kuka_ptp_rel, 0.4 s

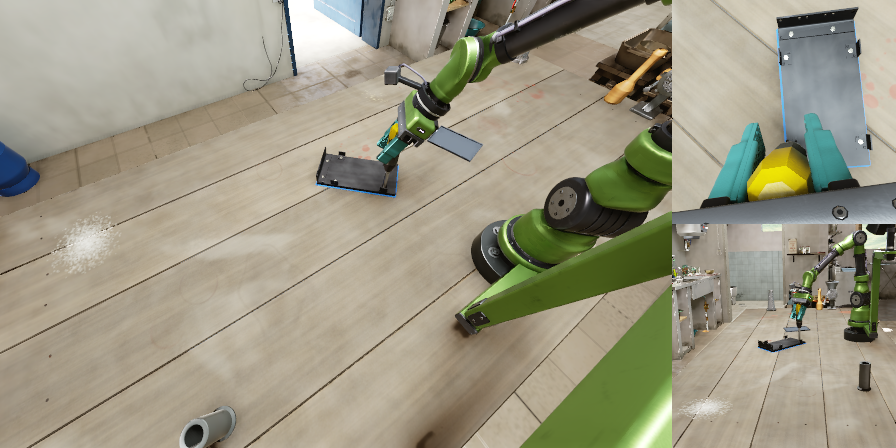R joints 45 0 56 132 27 35 103, 337 134 147, 30 37 -88, 77 -64 0, 36. Camera 37 463 531, 43 -28 -85, -55 -84 0

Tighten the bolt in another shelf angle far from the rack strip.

GRIP(26.2)
